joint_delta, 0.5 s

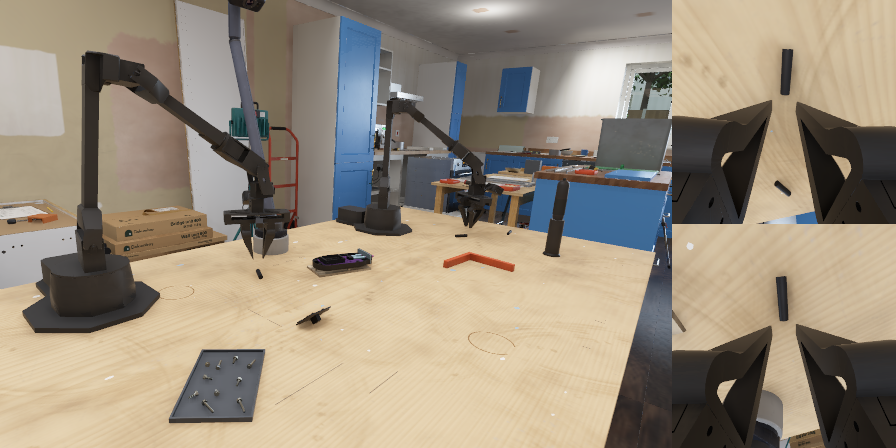R joints 80 6 119 0 56 -71, 119 -138 48, 0 0 -100, -49 -87 0, 22. L joints -28 0 126 0 54 32, 325 612 47, 0 0 -100, -87 50 0, 22. Camera 836 -689 337, -64 74 -23, 75 66 4

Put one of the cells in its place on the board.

R475503516500483473500
